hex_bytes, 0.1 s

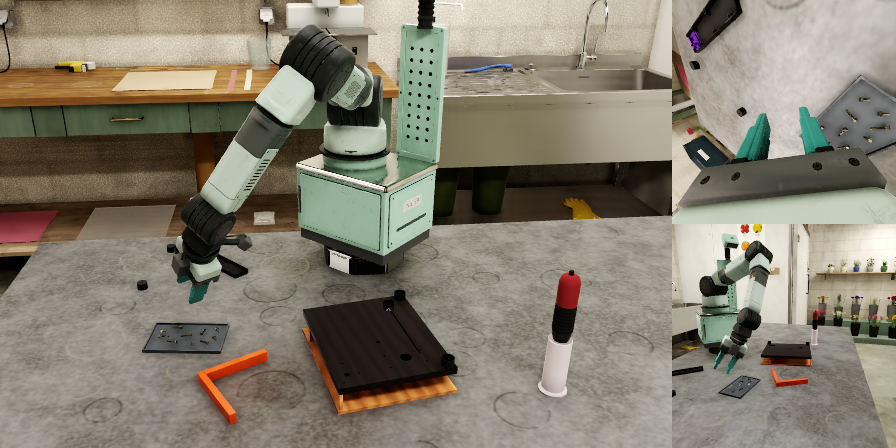R -292 642 1142, -31 86 42, 54 52 -67, 42. Camera 712, 0 40 92, 100 0 0

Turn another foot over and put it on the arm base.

7B074088B7AE77799C8D8
